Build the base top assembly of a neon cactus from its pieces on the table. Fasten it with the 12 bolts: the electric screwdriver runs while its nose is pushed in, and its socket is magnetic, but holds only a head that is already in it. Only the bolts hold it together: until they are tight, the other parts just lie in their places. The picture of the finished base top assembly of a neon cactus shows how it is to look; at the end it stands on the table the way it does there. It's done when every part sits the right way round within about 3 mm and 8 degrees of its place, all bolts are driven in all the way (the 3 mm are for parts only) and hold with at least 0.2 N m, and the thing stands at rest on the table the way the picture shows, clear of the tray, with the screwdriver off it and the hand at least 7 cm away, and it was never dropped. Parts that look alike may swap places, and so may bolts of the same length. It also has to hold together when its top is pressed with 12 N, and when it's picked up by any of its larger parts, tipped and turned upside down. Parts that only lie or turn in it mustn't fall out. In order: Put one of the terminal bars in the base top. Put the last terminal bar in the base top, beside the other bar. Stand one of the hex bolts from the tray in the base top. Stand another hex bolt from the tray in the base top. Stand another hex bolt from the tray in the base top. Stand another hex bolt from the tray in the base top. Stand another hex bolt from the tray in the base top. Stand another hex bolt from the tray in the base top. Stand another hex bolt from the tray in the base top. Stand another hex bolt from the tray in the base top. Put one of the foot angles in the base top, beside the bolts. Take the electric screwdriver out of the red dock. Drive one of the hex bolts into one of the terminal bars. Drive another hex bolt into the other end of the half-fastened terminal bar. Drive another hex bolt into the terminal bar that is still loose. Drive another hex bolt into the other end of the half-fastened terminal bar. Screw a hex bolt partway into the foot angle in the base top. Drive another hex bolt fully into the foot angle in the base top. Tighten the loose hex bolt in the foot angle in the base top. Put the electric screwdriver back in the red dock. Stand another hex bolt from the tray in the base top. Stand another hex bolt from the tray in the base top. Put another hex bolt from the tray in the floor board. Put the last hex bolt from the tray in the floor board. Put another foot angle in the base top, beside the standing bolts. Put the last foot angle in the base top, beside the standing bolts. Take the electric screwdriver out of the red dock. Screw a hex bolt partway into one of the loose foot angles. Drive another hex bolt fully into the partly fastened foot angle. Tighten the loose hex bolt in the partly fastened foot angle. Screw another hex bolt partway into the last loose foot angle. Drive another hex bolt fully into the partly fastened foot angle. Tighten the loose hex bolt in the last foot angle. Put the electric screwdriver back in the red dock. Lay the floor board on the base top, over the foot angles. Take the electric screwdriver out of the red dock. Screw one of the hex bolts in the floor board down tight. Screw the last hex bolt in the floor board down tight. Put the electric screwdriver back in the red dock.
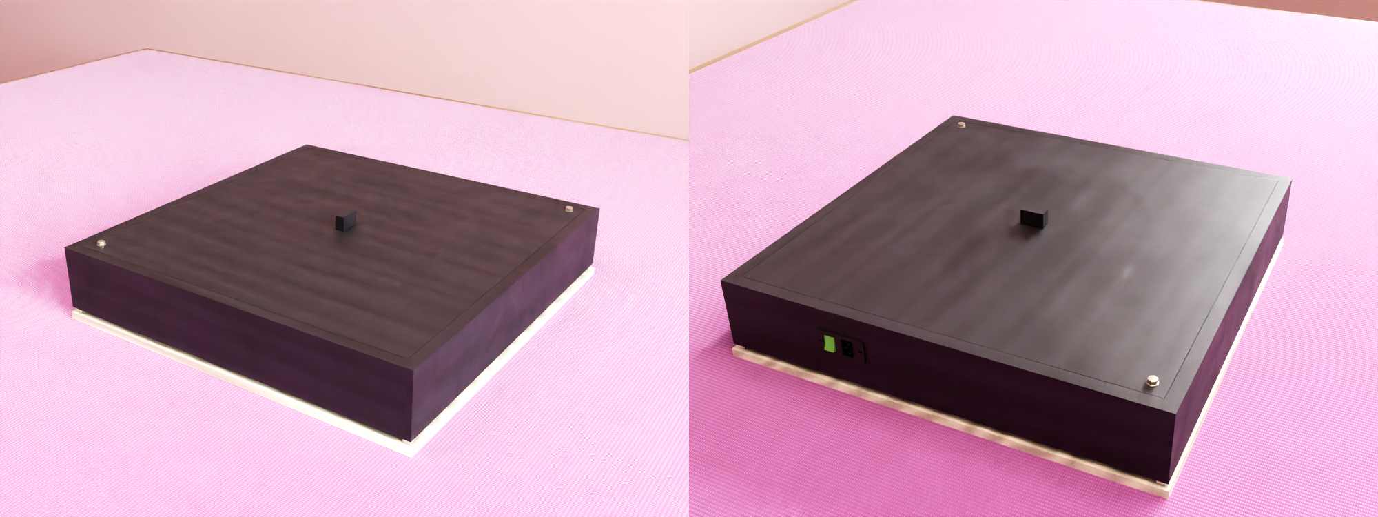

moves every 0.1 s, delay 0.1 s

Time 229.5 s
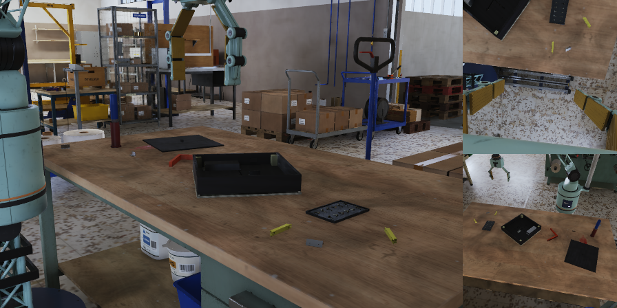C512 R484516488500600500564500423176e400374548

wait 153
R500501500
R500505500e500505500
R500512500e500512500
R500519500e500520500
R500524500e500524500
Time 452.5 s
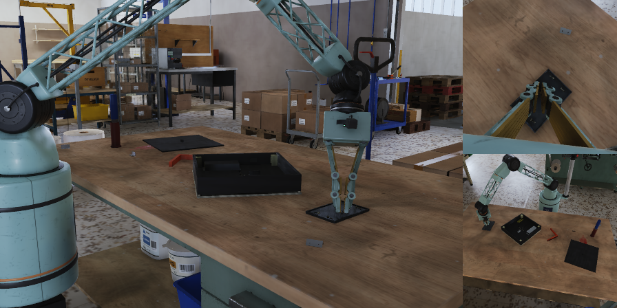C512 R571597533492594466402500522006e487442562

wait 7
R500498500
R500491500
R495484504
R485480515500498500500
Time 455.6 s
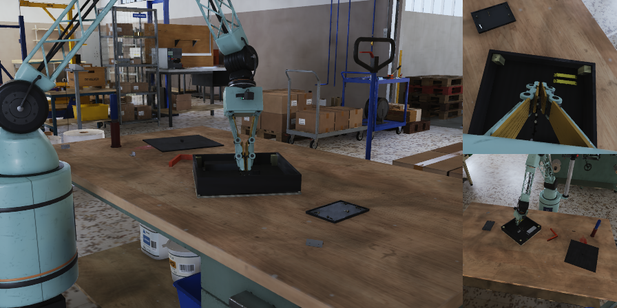C512 R510587597504593465401500489006e448409602

R500502500
hold
hold
hold
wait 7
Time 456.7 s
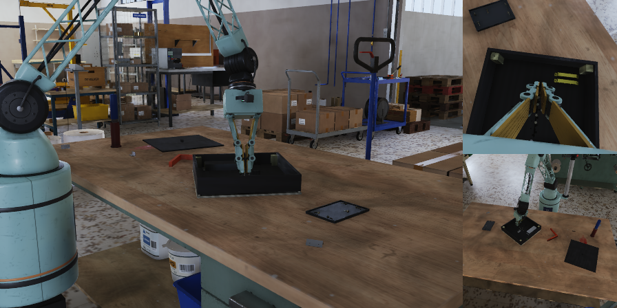C512 R510588597504594465401500489006e448409602

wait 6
R500505501
R500510501
R500512501
R500509501
R500504501
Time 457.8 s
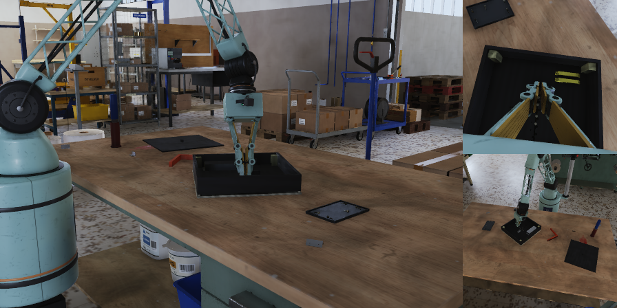C512 R510592598504594465401500489006e451412604

hold
hold
hold
hold
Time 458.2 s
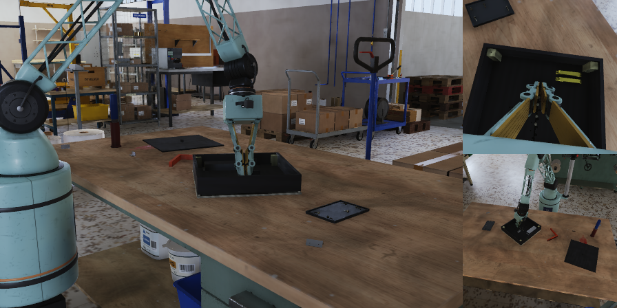C512 R510592598504594465401500489006e451412604

hold
R500500500500500500514
R500500500500500500506
hold
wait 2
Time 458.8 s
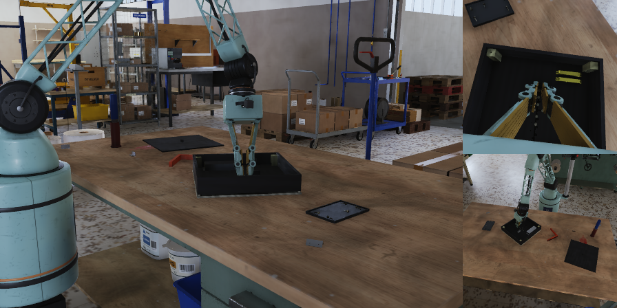C512 R510592598504594465401500489012e451412604

hold
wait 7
R500493500
R500484501
R501471501
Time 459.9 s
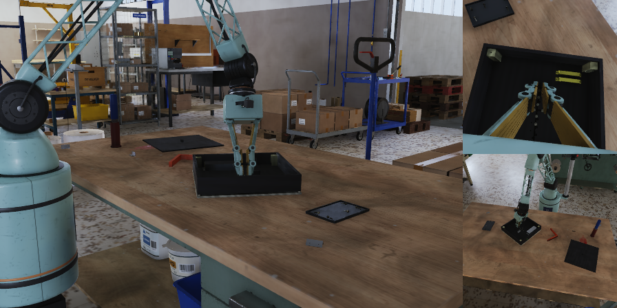C512 R510590598504594465401500489012e449410603

R503462499500499500500
R512461490502498501500
R522470479503496501500
R531489469504494502500
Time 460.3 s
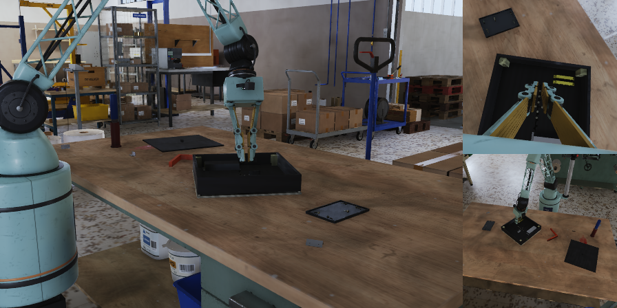C512 R513575596505594468401501486012e441402595

R535503464504493501500
R538511462505493501500
R537511462505493500500
R537512462504492500500
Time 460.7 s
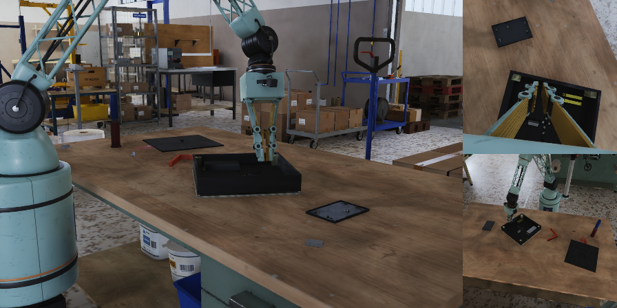C512 R528576580505597475403499476012e450406582

R538513463504492500500
R538512462505493500500
R537511462505493499500
R537512462504492499500
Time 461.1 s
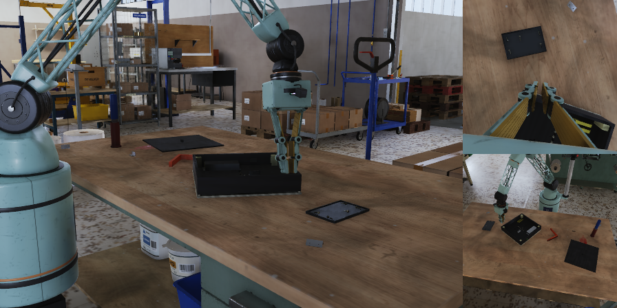C512 R544581564504599484406498466012e460413570

R538513463504492500500
R539513464504492501500
R537513466504493500500
R537512466504493500500
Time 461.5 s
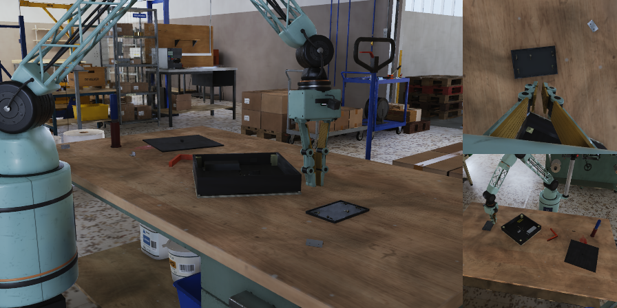C512 R560586549502600491411498455012e472424558

R536512464504493500500
R531511468504494500500
R524509475503495500500
R516506484501497499500
